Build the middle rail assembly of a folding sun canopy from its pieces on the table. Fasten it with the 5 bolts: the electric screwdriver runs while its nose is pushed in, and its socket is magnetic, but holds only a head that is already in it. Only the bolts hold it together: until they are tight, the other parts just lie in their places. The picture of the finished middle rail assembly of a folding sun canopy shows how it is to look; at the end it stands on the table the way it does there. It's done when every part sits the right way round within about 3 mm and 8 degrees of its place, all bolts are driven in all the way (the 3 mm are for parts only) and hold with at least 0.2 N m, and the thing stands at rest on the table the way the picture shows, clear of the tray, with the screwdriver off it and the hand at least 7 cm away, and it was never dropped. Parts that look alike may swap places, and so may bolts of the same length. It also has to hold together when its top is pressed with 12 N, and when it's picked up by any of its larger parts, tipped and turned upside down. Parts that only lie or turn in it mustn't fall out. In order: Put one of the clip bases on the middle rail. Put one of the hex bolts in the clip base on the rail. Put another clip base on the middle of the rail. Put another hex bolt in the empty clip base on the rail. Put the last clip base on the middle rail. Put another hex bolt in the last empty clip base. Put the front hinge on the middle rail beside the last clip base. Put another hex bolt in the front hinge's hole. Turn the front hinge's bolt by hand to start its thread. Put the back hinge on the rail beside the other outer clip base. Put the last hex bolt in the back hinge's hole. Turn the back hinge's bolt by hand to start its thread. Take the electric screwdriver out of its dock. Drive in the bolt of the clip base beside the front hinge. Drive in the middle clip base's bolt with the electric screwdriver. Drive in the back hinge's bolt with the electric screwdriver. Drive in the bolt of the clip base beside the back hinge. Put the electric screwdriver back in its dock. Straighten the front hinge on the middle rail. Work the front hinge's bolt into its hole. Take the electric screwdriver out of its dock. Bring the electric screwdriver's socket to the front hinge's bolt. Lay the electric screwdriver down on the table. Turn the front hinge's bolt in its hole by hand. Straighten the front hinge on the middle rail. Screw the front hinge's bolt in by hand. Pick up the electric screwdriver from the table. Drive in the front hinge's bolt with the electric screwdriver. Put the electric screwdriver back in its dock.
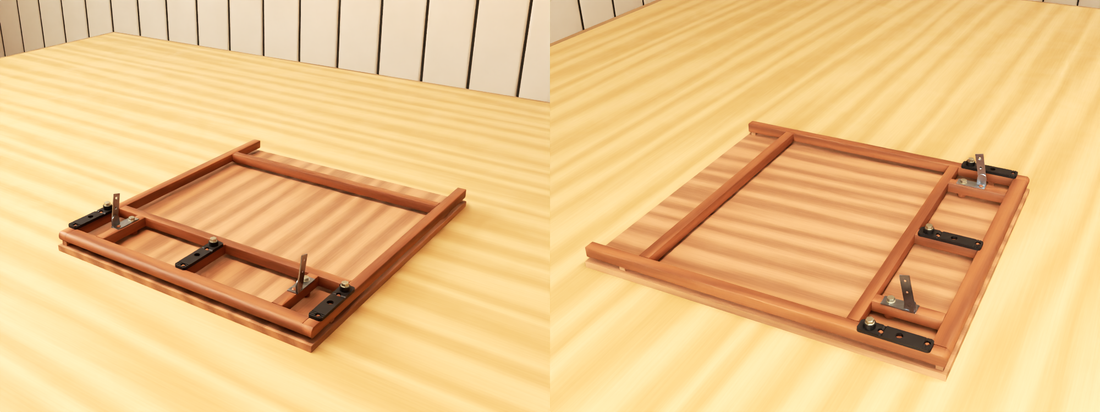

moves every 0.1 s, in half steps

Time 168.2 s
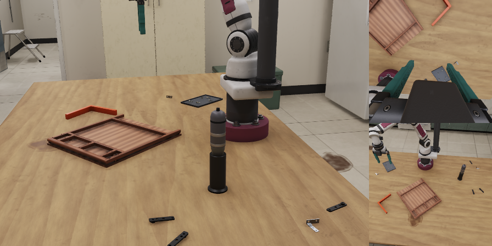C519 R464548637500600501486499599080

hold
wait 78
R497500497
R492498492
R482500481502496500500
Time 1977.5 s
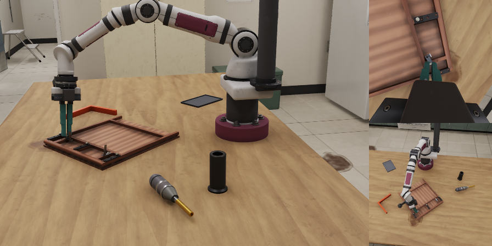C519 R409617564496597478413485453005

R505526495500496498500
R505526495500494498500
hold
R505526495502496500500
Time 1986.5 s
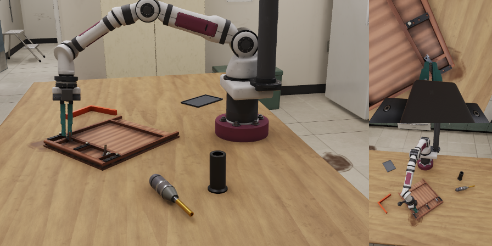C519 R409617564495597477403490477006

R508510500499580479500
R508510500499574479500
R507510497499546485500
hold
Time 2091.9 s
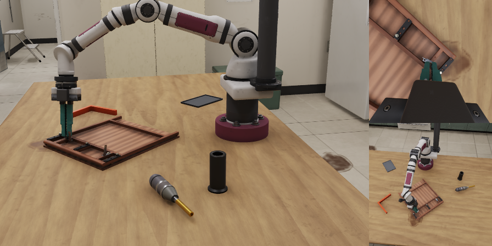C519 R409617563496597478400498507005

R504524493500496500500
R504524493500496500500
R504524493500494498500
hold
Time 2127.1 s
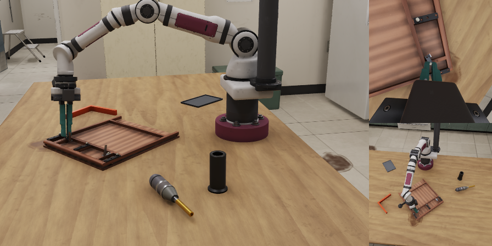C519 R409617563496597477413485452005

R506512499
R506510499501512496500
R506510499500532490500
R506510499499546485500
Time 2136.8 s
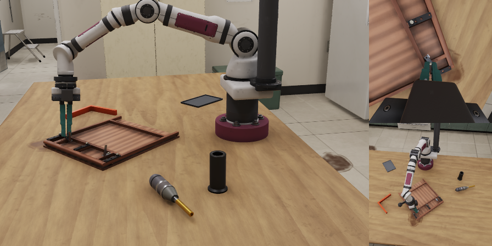C519 R409617563496597477407488464005

R503526495502496500500
hold
R503526495502496500500
R503526495500496500500
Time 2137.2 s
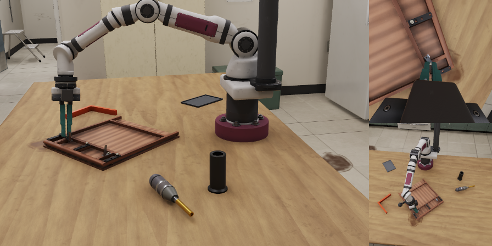C519 R409617563496597478408487463005

R503526495500494500500
hold
R505526495
R505526495502496500500
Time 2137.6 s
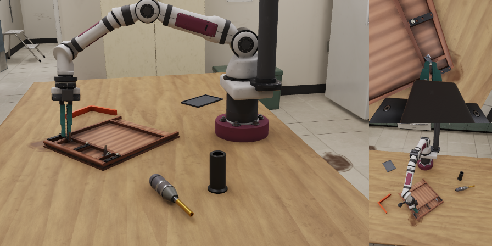C519 R409617563496597477409487461005

hold
R505526495500496498500
R505526495500496498500
hold
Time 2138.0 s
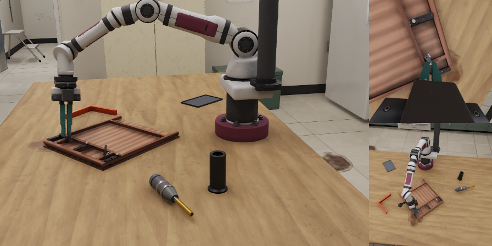C519 R409617563496597477409487460005

hold
hold
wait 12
R505522497500498498509
R504514499
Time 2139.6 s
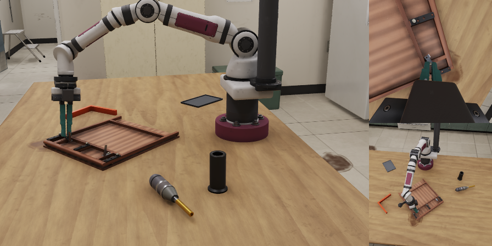C519 R409617563496597477410486459005

R504510499501512496500
R504508499501542488500
R504508499499552485500
R504510499498532491500
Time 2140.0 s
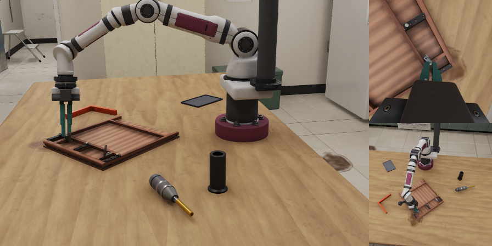C519 R409617563496597478402492480005

hold
hold
hold
R504508499500500498490
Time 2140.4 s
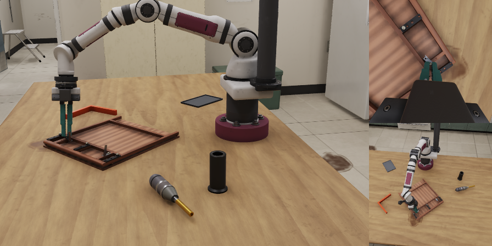C519 R409617563496597477402492484005

hold
hold
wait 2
R504512499
R503514497
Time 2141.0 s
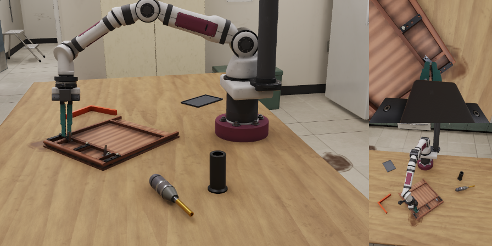C519 R409617563496597477402492485005

R503518497
R503520495
R503524495
R503526495
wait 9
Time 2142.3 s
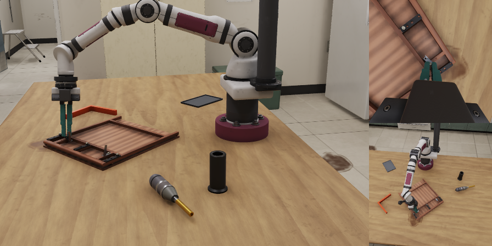C519 R409617563496597477401492485005

R503526495500498498500
hold
R503526495502496500500
hold
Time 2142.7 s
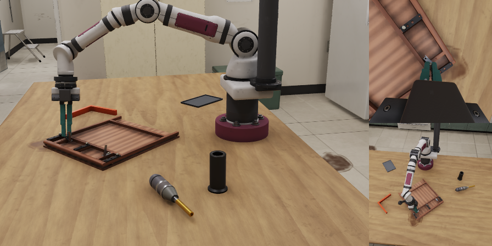C519 R409617563496597478402492483005

hold
R503526495500496498500
hold
R503526495500496500500
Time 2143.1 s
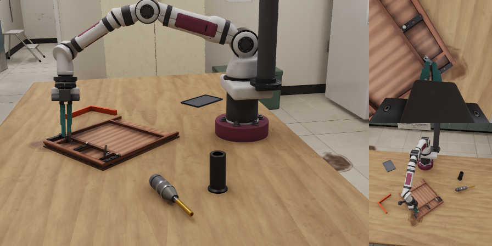C519 R409617563497597477402492482005

hold
R505526495
R505526495502496500500
hold
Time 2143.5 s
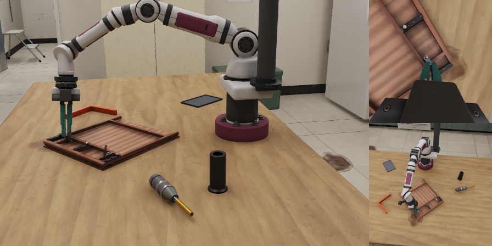C519 R409617563495597477402491481005

hold
R505526495500496498500
hold
R505526495502496498500
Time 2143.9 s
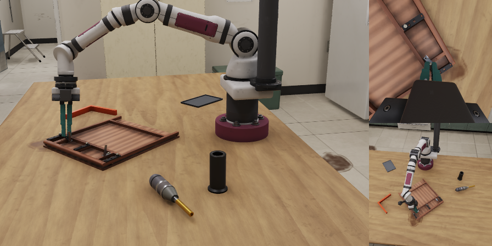C519 R409617563496597477403491479005

hold
R505526495500496498500
R505526495500496500500
hold
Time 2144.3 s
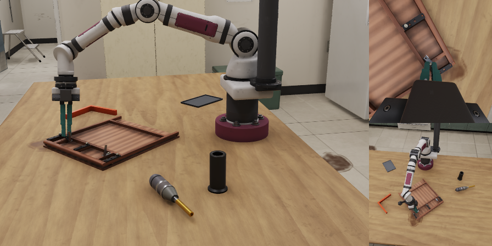C519 R409617563495597477403490478005

R506526493502496498500
hold
R503526495500496498500
R503526495500496500500
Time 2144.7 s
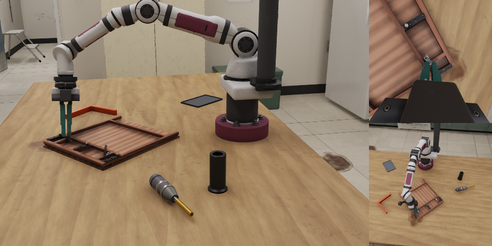C519 R409617563496597477403491476005

hold
R504526493502496500500
R506526493
R505526495500496500500
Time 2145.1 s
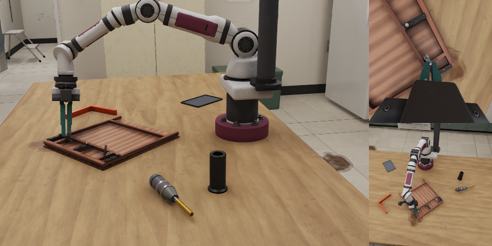C519 R409617563496597478404490475005

hold
R506526493500496498500
R506526493502496498500
hold
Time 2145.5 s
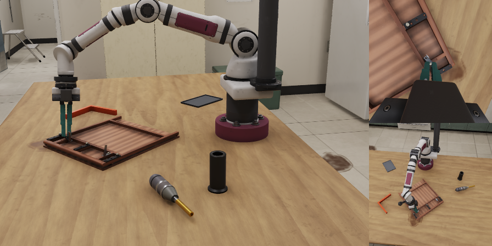C519 R409617563496597478404490473005

R504526493500496498500
R504526493500496498500
R504526493500496500500
R503526495500496500500
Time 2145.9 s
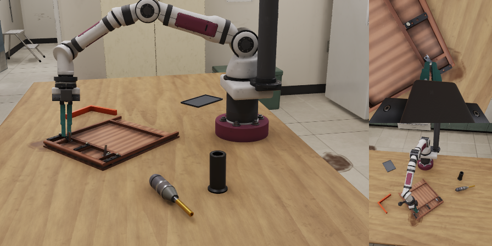C519 R409617563496597478405489472005

hold
R503526495500496500500
hold
R505526495502496500500
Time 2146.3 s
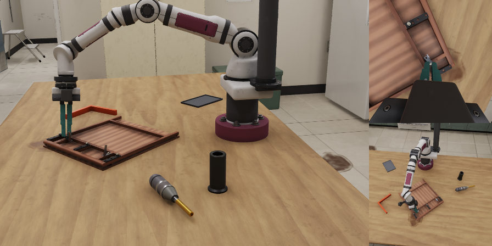C519 R409617563496597477405489471005

hold
R505526495502496498500
R505526495500496498500
R505526495500496498500
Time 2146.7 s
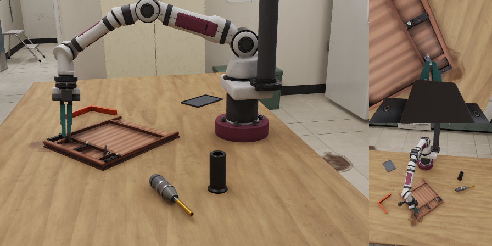C519 R409617563496597477406489469005

hold
R505526495502496498500
R505528495
R505528495502494500500
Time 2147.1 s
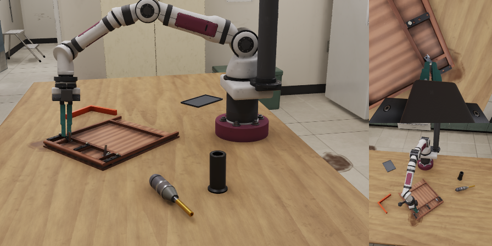C519 R409617563496597477406488468005

hold
hold
R505528495500496498500
hold
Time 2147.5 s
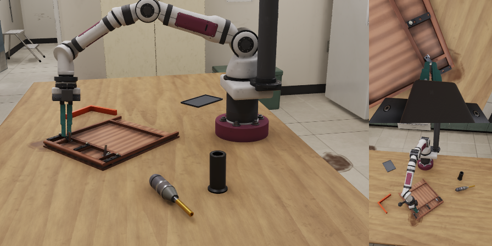C519 R409617563496597477407488466005

R505526495502496498500
R505526495502496498500
hold
R505526495500496500500
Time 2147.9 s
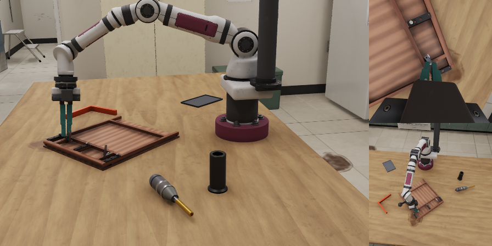C519 R409617563496597477407488465005

R505526495502494500500
hold
hold
R505528495500496498500
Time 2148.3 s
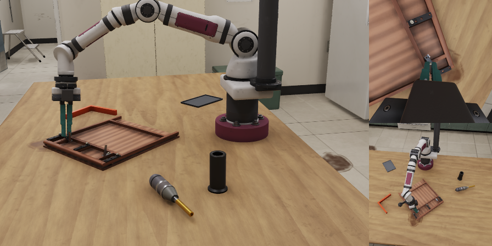C519 R409617563495597477408487464005

hold
R506526493502496498500
R506526493502494498500
hold
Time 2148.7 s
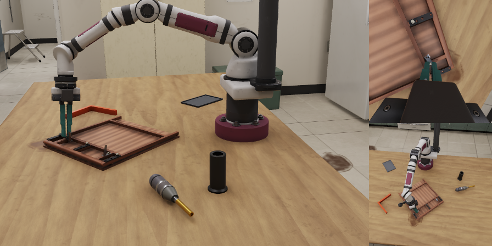C519 R409617563496597478409487461005

R505526495500496500500
hold
R505526495500496498500
R505526495500496498500
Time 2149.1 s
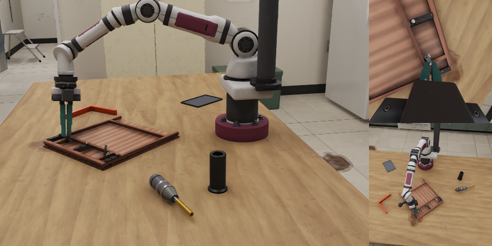C519 R409617563496597478409487460005

hold
R503526495500496498500
hold
R503526495502496500500
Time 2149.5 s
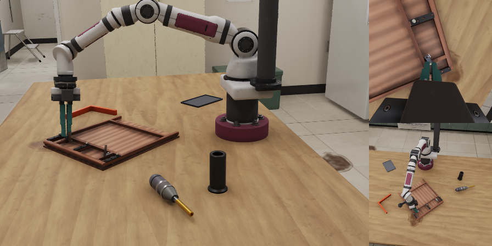C519 R409617563496597477410487459005

R503526495502496500500
R503526495500496500500
R503526495500496500500
hold
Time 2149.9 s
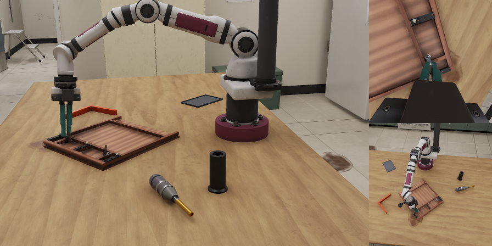C519 R409617563496597477410486458005

R503526495502494500500
hold
hold
hold
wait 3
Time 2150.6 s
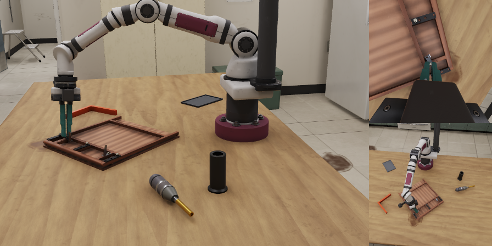C519 R409617563496597478411486456005

hold
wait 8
R503524497500498498509
R505518497
R504510499500500498500
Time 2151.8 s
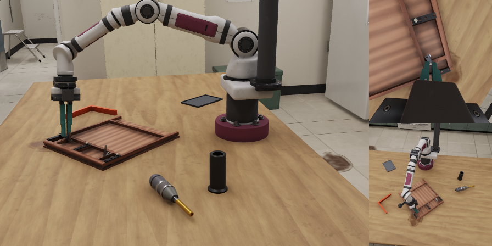C519 R409617563496597477411486456005

R504508499501510496500
R504508499501518494500
R504508499501516496500
hold
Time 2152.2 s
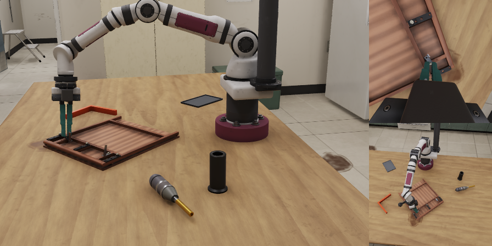C519 R409617563496597478407488465005

hold
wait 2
R504508499500500498490
hold
hold
